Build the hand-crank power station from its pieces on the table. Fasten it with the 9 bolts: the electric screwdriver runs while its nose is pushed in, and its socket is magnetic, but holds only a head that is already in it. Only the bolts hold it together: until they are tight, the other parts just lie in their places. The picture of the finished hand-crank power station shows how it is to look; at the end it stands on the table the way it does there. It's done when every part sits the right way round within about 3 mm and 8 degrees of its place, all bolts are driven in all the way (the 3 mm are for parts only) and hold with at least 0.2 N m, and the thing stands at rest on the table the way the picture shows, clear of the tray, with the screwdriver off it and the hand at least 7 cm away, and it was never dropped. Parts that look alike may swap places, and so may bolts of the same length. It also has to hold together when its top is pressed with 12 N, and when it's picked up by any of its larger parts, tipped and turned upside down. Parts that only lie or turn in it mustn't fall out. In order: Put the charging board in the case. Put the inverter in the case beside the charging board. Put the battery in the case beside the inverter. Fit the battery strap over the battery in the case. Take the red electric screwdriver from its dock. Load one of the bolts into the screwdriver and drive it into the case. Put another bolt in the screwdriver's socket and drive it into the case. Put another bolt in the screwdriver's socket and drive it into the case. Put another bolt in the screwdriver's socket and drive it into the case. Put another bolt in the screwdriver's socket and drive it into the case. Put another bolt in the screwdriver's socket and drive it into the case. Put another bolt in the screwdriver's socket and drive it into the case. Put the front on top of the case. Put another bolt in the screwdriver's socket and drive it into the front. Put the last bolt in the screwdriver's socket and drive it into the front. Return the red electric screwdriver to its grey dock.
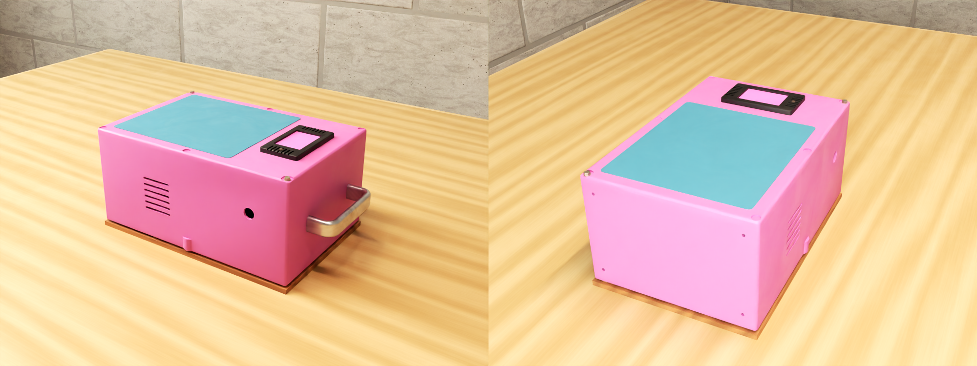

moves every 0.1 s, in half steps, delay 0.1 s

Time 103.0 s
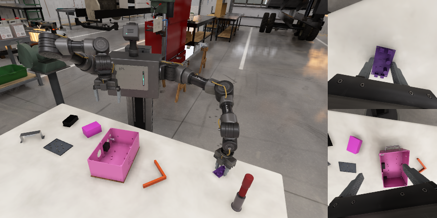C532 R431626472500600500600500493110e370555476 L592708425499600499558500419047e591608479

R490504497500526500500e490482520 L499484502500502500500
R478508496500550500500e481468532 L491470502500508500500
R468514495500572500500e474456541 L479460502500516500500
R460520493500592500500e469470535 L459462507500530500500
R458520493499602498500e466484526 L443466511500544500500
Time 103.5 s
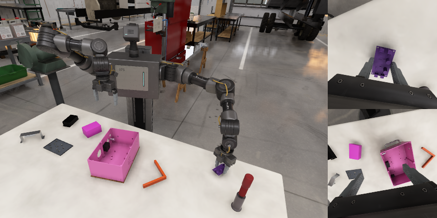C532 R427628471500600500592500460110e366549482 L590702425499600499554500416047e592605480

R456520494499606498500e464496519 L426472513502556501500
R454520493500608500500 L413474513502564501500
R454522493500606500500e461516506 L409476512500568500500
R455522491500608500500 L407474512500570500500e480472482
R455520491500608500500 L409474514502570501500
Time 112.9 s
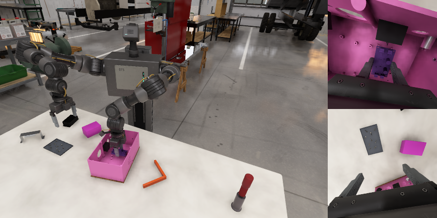C532 R372654462500600500541500591110e325569497 L445699447501600501521499598047e494593452

L500512500498500501500
L500514500
L500510500
L500506500
hold
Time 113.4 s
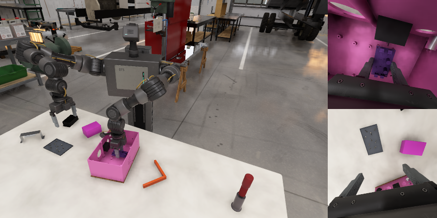C532 R372654462500600500541500591110e325569497 L445702447500600499521501598047e494595452

L500502500
L502504501
hold
hold
L500500500
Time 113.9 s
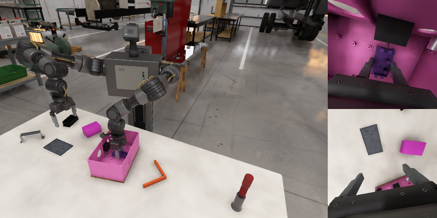C532 R372654462500600500541500591110e325569497 L445703447500600499521501598047e494595452

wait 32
L498500501500498500500
hold
Le493494504
Re502494501
L500500500
hold
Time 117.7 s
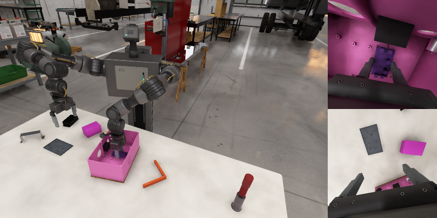C532 R372655462500600501541500591110e325569497 L445703447500600499520501598047e493595453

hold
hold
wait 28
L500500500500500500514
L500500500500500500509
hold
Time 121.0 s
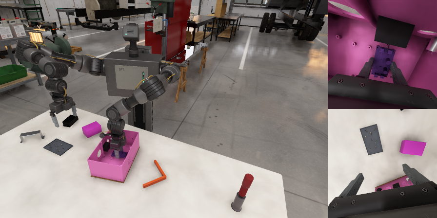C532 R372654462500600500541500591110e325568497 L444703447500600499520501598051e493594453

hold
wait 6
L501498498
L501496498
L500494500
L502490501
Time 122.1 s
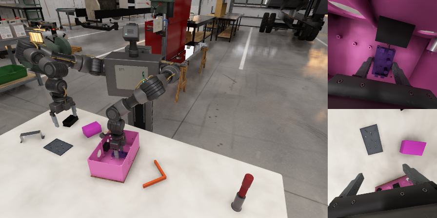C532 R372654462500600500541500591110e325568497 L444703447500600499520501598056e493594453

L502486501
L500480500
L500474500
L500466500
L501464498
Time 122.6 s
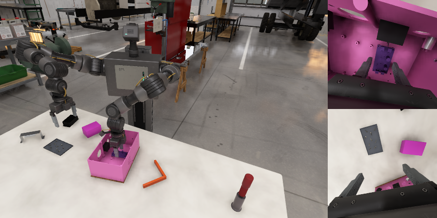C532 R372654462500600500541500591110e325568497 L445699447500600499520501598056e494591453

L502470499
L502480501
hold
hold
hold
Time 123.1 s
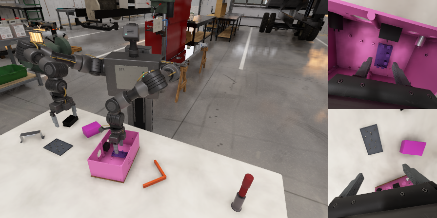C532 R372654462500600500541500591110e325568497 L445692446500600499520501598056e495586453

hold
L502500501
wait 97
L500498500
L500490500
L499480502
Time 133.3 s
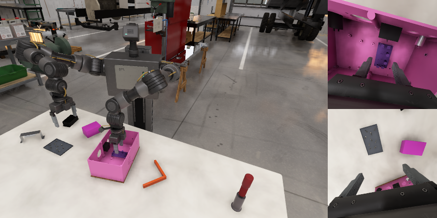C532 R372654462500600500541500591110e325568497 L445692446500600499520501598056e495586453

L500460500
L499442498
L499420498
L498406499
L498410499
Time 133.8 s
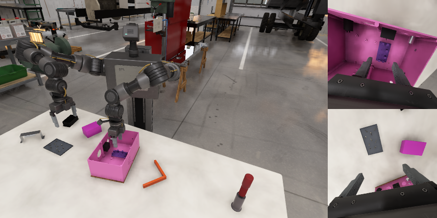C532 R372654462500600500541500591110e325568497 L444677446500600499520501598056e497577455

L500428500
L502450501
L502468499
L501484498
L500494500
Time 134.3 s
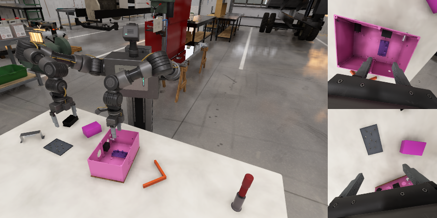C532 R372654462500600500541500591110e325568497 L444663446500600499520501598056e500566459

hold
hold
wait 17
R499500502 L500500500 B500500497
R495500505500502500500 L494500500500502500500 B500500491
R486500513500504500500 L483500501500504500500 B500500481
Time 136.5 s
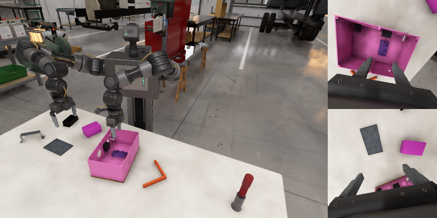C532 R371654462500600500541500591110e325568497 L444662446500600499520501598056e500565459

R476500520500506500500 L472500505500506500500 B500500471
R470500527500508500500 L464500509498508499500 B500500463
R471500531500508500500 L462498510498510499500 B500500455
R475500530500508500500 L466498509500508500500 B500500447
R477500529500508500500 L470500510500508500500 B500500440
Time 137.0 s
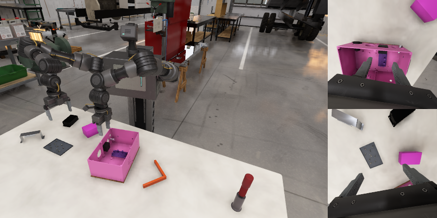C532 R355655478500600501556500583110e313569520 L424662450500600499537501593056e481566457

R480498528500508500500 L474500511500508500500 B500500434
R484500527500506500500 L476500512500506500500 B500500430
R489500524500504500500 L480498511500504500500 B500500426
R493500519500504500500 L487498511500504500500 B500500423
R496498515500504500500 L491500510 B500500420
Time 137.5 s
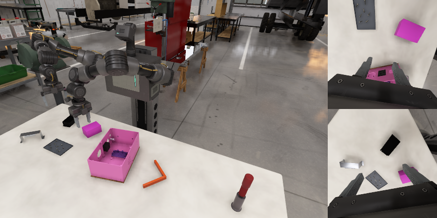C532 R333655515500600500579500561110e304572566 L389662466500600499564501577056e448567459

R496498513 L492500508499502502500 B500500419
R500498508500502500500 L495500505499502502500 B500500421
R501500502 B500500421
R503500497 L503500497500500500500 B500500424
R502500492502498501500 L506498493 B500500428
